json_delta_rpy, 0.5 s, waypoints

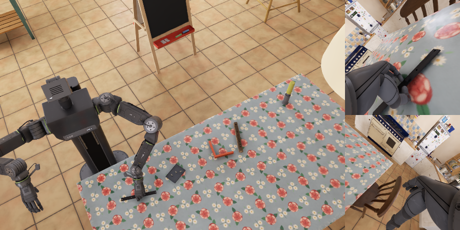R 505 -261 1196, 0 0 -100, 100 0 0, 81, tips 13 -10 103, 18 89 104, 3 89 105, -11 90 102, -24 88 86. L 507 179 760, 4 -1 -100, -94 34 -4, 7, tips 15 -25 90, 15 -52 92, 6 -37 55, -8 -35 49, -18 -34 44. Base. Camera 1277 179 2513, -57 20 -80, 42 91 -6

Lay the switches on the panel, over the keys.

{"right": {"position": {"x": -0.1, "y": 0.3, "z": 0.2}}, "left": {"position": {"x": -0.5, "y": 0.1, "z": 0.3}, "rotation": {"roll": -0.4, "pitch": 0.1, "yaw": -28.0}, "grip": 0.04, "thumb": {"thumb_x": -0.6, "thumb_y": -1.6, "thumb_z": -0.6}, "index": {"index_x": 0.8, "index_y": 4.5, "index_z": -2.9}, "middle": {"middle_x": 0.0, "middle_y": 0.0, "middle_z": 0.5}, "ring": {"ring_x": -0.1, "ring_y": 0.7, "ring_z": -0.3}, "little": {"little_x": 0.3, "little_y": 0.5, "little_z": 0.5}}, "base": {"forward": 0.1, "left": -0.2, "turn_left": 0.0}}
